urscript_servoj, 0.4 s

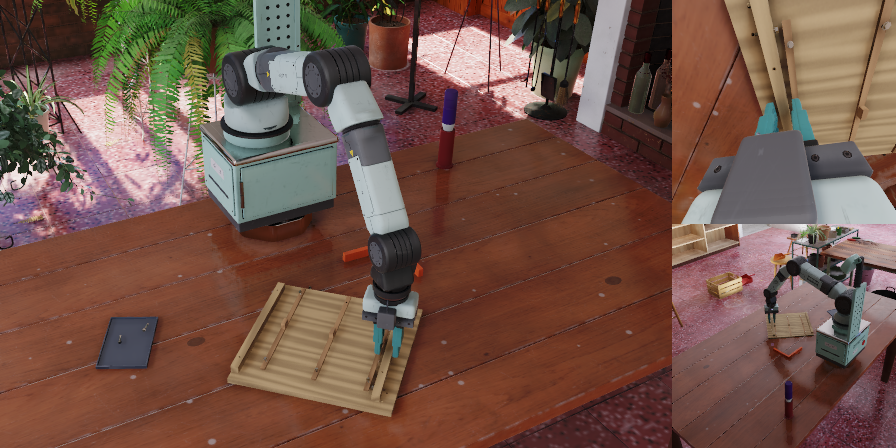R joints -2 65 -2 79 3 37 42, 568 -24 41, 0 0 -100, -68 -73 0, 24. Camera 1553 -698 1068, -73 42 -54, 48 88 2
servoj([-0.0288, 1.1294, -0.0328, 1.3774, 0.0558, 0.6401, 0.7288])
rq_move(191)

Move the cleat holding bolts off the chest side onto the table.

servoj([-0.0288, 1.1342, -0.0329, 1.3760, 0.0562, 0.6353, 0.7285])
